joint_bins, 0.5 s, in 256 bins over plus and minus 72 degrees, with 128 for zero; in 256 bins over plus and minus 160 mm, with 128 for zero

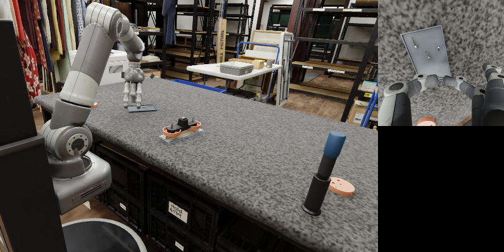R joints -2 24 33 90 -42 92 147, 530 225 49, -9 -9 -99, -73 -67 13, 9, tips 0 -18 158, 30 103 173, 0 15 160, -30 103 172. Torso joints 454. Base. Camera -236 -680 427, 75 53 -40, 60 -80 7

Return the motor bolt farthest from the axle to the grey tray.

125 132 128 127 127 127 130 0 128 128 128 128 128 128 128 128 128 128 128 128 128 128 128 128
